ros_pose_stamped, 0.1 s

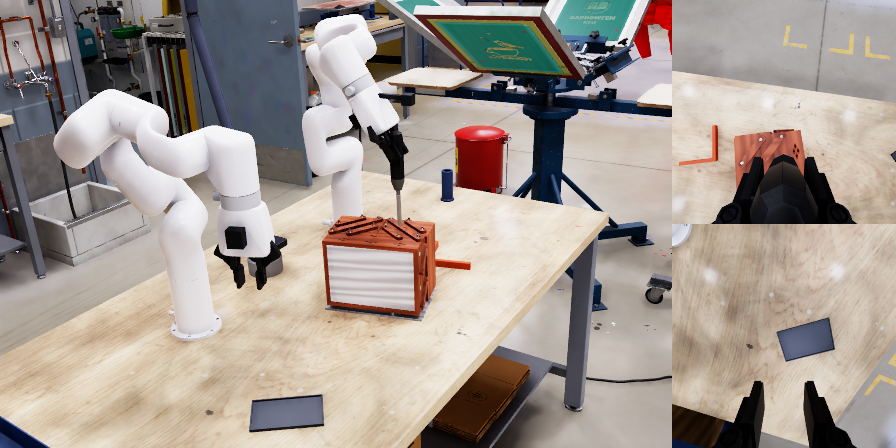R 400 -451 290, 0 0 -100, 92 40 0, 34. L 451 7 423, 50 9 -86, 16 -99 -1, 34. Camera 1299 -1315 907, -57 73 -39, 80 59 -7
right_pose: {position: {x: 0.4000, y: -0.4509, z: 0.2899}, orientation: {x: -0.550, y: -0.835, z: 0.002, w: 0.001}}
right_gripper: {position: 0.0343}
left_pose: {position: {x: 0.4509, y: 0.0066, z: 0.4234}, orientation: {x: -0.961, y: -0.075, z: -0.264, w: 0.024}}
left_gripper: {position: 0.0343}

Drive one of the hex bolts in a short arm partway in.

right_pose: {position: {x: 0.3999, y: -0.4509, z: 0.2900}, orientation: {x: -0.550, y: -0.835, z: 0.002, w: 0.001}}
left_pose: {position: {x: 0.4487, y: 0.0072, z: 0.4187}, orientation: {x: -0.961, y: -0.075, z: -0.264, w: 0.024}}
left_gripper: {position: 0.0000}
